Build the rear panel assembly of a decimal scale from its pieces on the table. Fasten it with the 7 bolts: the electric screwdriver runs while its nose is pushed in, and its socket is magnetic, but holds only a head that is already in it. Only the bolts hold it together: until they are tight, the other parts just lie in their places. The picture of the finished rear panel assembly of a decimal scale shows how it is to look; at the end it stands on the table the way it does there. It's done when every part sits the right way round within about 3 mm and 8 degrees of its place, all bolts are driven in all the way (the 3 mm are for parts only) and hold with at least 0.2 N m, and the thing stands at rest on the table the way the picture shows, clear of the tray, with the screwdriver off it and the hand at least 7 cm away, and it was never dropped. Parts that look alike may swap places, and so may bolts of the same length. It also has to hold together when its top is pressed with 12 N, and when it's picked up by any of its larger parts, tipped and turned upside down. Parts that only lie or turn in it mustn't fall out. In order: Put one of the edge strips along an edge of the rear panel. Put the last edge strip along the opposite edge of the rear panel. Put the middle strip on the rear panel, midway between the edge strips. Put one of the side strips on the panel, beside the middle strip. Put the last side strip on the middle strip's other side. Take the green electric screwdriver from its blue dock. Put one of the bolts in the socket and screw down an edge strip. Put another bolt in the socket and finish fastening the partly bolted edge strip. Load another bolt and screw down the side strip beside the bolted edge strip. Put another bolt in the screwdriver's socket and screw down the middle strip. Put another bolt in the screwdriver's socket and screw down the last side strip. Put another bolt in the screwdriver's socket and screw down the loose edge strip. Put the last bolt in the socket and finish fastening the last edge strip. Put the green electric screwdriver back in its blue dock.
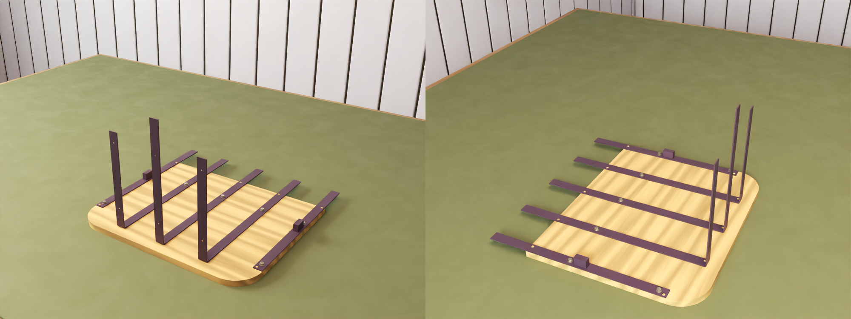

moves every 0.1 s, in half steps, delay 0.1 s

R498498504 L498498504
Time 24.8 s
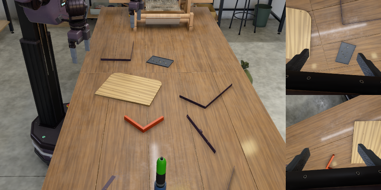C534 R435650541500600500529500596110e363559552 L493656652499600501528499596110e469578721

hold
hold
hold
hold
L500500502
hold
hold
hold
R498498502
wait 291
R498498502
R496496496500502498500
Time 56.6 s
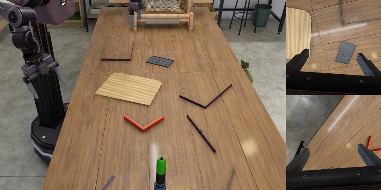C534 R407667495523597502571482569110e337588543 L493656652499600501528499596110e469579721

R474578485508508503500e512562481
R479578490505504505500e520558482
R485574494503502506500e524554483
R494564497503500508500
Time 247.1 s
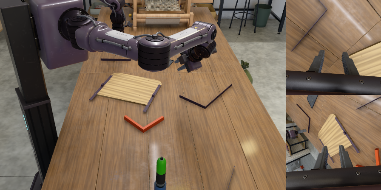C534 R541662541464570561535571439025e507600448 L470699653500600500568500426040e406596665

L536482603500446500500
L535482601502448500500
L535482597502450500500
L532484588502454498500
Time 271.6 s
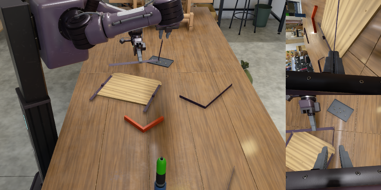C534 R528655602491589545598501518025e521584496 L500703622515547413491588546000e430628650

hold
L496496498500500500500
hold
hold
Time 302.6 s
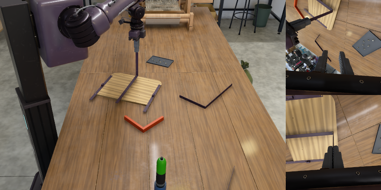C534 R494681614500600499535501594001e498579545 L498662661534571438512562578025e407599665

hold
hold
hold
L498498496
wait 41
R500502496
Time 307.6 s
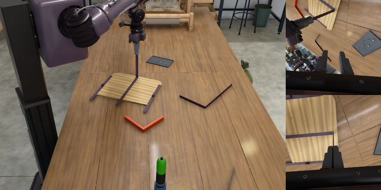C534 R494684613500600500535501594001e499580545 L498662660534571438512562578025e407599665

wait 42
R498502496500498500515
hold
R500502496500500500500
hold
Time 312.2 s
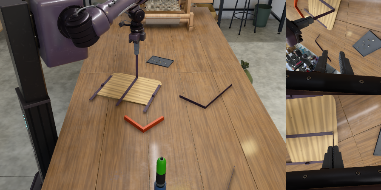C534 R494684613500600499534501594001e499580545 L498662660534571438512562578025e407599665

hold
hold
hold
hold
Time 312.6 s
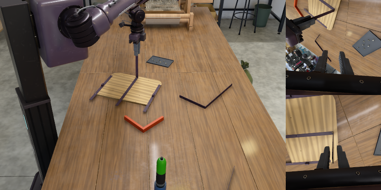C534 R494684613500600499535501594016e499580545 L498662660534571438512562578025e407599665

hold
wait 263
R498486496
R498462496
R507442491500504500505
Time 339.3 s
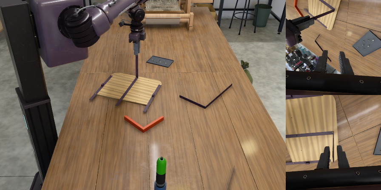C534 R494680613500600499535501594016e499578544 L498662661534571438512562578025e407599665

R520434484502514498500
R542452469504526498507
R568488452506540499500
R586514439508550499512
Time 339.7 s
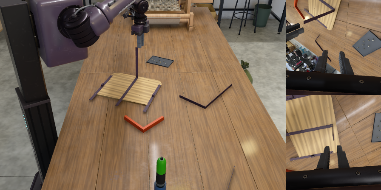C534 R504671607501600502552497585023e505573535 L498662660535571438512562578025e407599665

R588520438508552499500
R586520439508552497505
R581522441508552497500
R583520441508552497505
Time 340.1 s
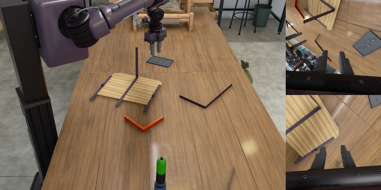C534 R523676594505600508582492557033e515578519 L498662660534571438512562578025e407599665

R585520441508552497500
R587520442510552499500
R588522440512552501500
R588522440512550501500
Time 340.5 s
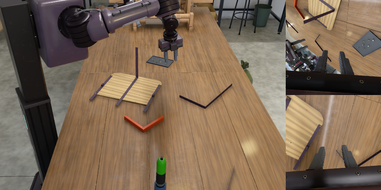C534 R543681582509599512597489520038e520583506 L498662660534571438512562578025e407599665

R587520442512550501500
R585520441514550502505
R586520439514550504500
R586520439514550504500
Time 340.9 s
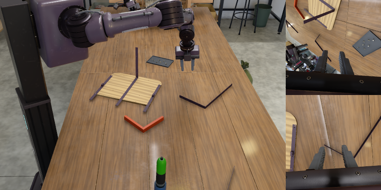C534 R562686569512598517598491481038e522590494 L498662660534571438512562578025e407599665

R583518443514550502500
R575516446512546501505
R566514451512540503497
R557514456510534503500
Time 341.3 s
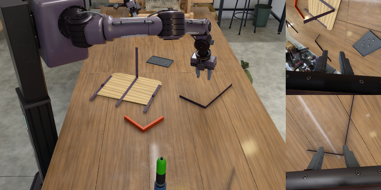C534 R579690558517596522585497447043e523596488 L498662660534571438512562578025e407599665

R549514463508530501500
R535516476506522499507
R518524486504510498500
R503522494502504500500
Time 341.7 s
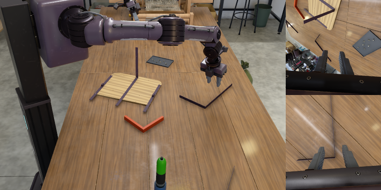C534 R588695552520595523575500434040e523600487 L498662660534571439512562578025e407599665

R498510498
hold
hold
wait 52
R500504500500500500496
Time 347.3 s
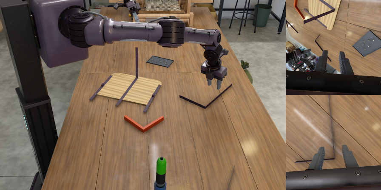C534 R588696552520595523575501433040e523601488 L498662660534571438512562578025e407599665

R505522507
R510542515500498500490
R514554520
R514558520500500498485
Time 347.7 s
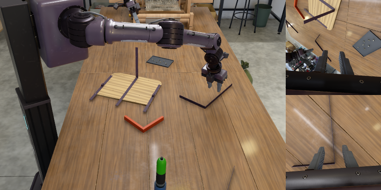C534 R590705555519595523575501434032e523607496 L498662660534571439512562578025e407599665

R514558520500500498500
R512554518500500498497
R511546513
R507538509500500500500
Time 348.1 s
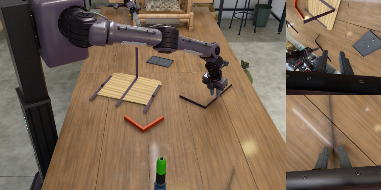C534 R594717559520595523575500434022e519618509 L498662660534571439512562578025e407599665

R503530506e466550567
R500518504
R498504500
R494498497500500498503
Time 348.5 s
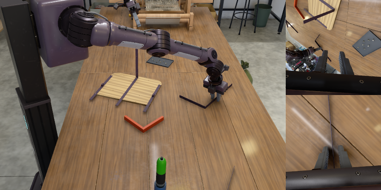C534 R595722561519595523575501434022e514625519 L498662660534571438512562578025e407599665

hold
R493496493500500500478
hold
hold
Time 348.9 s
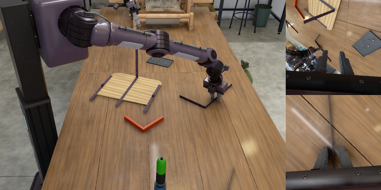C534 R595722561519595523575500434025e514625519 L498662660534571438512562578025e407599665

hold
hold
hold
hold
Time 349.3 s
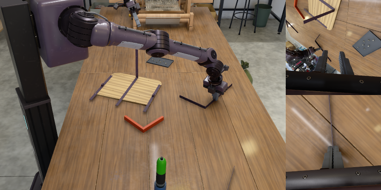C534 R595722561519595523575500434000e514625519 L498662660534571438512562578025e407599665

hold
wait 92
R495484493
R495468493
R490452497502500500500 L500492480504506498500
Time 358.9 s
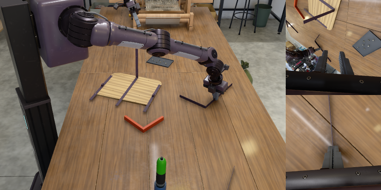C534 R596720561520595523575500434000e516622516 L498662660534571438512562578025e407599665

R484442500506502503500 L505486458510512497500
R467446508516504514500 L511478437516520498500
R445460520529506526500 L515472423519526496500
R432470530537508530500 L520470412523530495500
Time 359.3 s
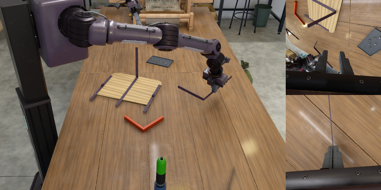C534 R589709564511593534573515433000e522612502 L501658648527577442525553581025e408597664

R430470534540510533500 L521470408525530495500e540468486
R429470536540510533500 L521466406525532495500e548454481
R429470536540510533500 L521468408525532495500
R427468538540510533500 L521470408525532495500
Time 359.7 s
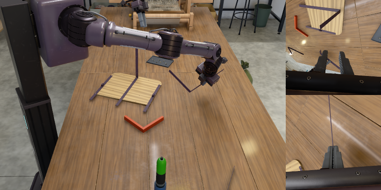C534 R574702572494580560559551438000e521614488 L506652628518586452546536581025e417589661

R429466536542508533500 L523468408525534495500e565446459
R434466535540508533500 L523468410525534495500
R436468533539508531500 L521468410525532495500e567444443
R440468531537508528500 L521468410525532495500e562438433
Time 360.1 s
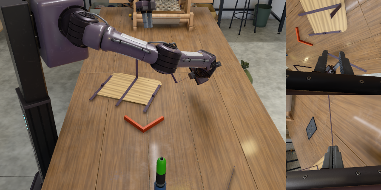C534 R560695580482556581540580454000e518623477 L511645608510593466567519572025e430577652

R444472528533508526500 L518468414523530495500e557438424
R451474524529508524500 L515472421521528494500
R455474521526506521500 L516474431519526494500
R464478518522504519500 L515484443517520496500
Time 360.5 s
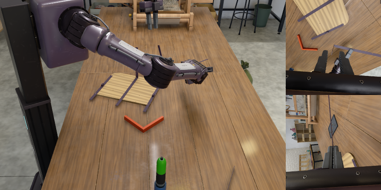C534 R550690585479532592521594472000e513631470 L516639590508598480582505557025e441566636

R468482516520504516500 L511498455512516497500
R472484515517504512500 L507514471506510499500
R477486511513504510500 L504526486
R483490508509502507500 L498520496
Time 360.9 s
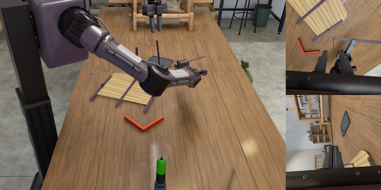C534 R544687588479518596510598484000e509637469 L518642583507599486586501551025e446565629

L496508502
hold
hold
hold
hold
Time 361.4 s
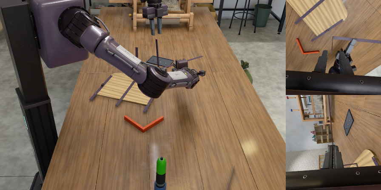C534 R544686588479516596509599485000e508637469 L518643583508599485586501551025e446566630

hold
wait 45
L496506496500500498503
L497522490
L497536488500502498495
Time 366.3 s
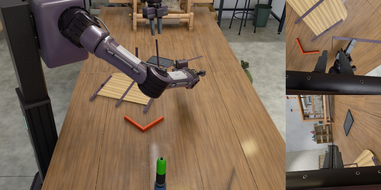C534 R544686588479516596509599485000e508637469 L518644582508599486586500551025e447567630

L499540490
L499540492500500500489e515516494
L501538494
L499532494
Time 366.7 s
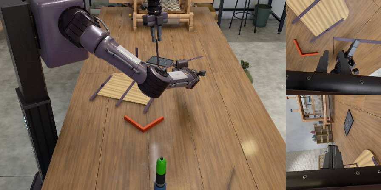C534 R544686588479516596509599485000e508637469 L519653580508599486587500550017e450571629

L498524496
L498514500
L498504502
L496500500500500500503
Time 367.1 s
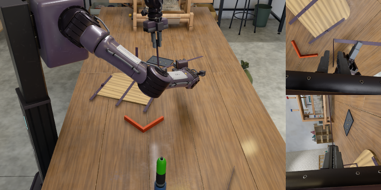C534 R544686588479516596509599485000e508637469 L520658579508599486587500550017e451573629

L496500500500500500483
hold
hold
hold
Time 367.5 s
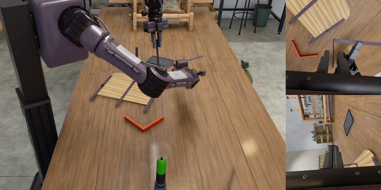C534 R544686588479516596509599485000e508637469 L519658579508599486587500550020e451573629

hold
hold
hold
hold
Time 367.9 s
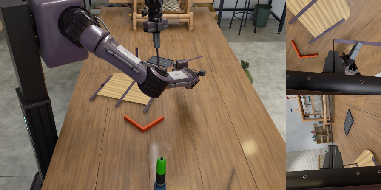C534 R544686588479516596509599485000e508637469 L519658579508599486587500550001e451573629

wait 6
R496498500500500500516
hold
hold
hold
hold
hold
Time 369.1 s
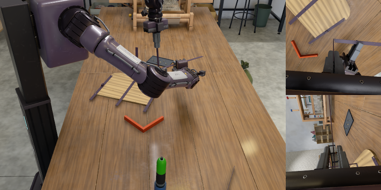C534 R544686588479516596509599485016e508637469 L519658579508599486587500550001e451573629

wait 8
R498498500500500500505
R499496492
R502494480
R504492464
R505490456500500498504
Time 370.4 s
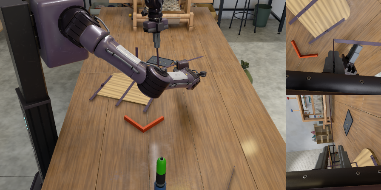C534 R545686584479516596509599485021e508636466 L519658579508599486587500550001e451573629

R507490455
R507490459500500500500
R501492474
hold
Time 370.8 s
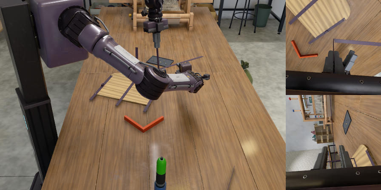C534 R546684575480516597509598485025e507633460 L519658579508599486587500550001e451573629

R498498500
hold
hold
hold
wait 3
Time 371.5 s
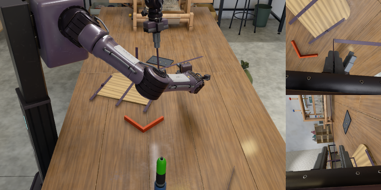C534 R547684575480516597509599485025e507633460 L519658579508599486587500550001e451573629

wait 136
R498496498 L496498504500504498500
R501492492495502495500 L493502507502518496500
R506484487489504491500 L492506513504532496500
R510480483487506490500 L490510519506546497500
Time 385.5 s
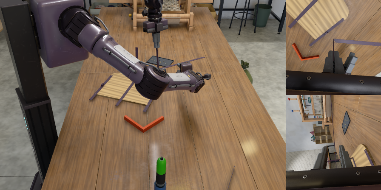C534 R548682574482521596512597481025e507631458 L519659581508599486592498538001e450573629

R512478479485508490500 L489514523507556495500
R517474478484508486500 L487516527507560493500e495486495
R519470474482508486500 L487516529509564493500
R519468472480508486500 L487516529509566495500
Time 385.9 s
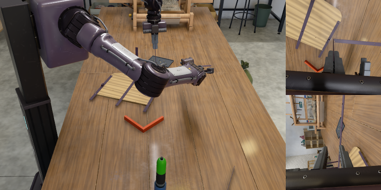C534 R552677568490534594519593468025e506624452 L517663586506599489600494493001e448569629

R520466470480508484500 L487516527509566495500
R517468472482508484500 L489516527509566493500
R517470474482508486500 L489516529509566493500
R517472478482508486500 L487516529507566495500e499486490
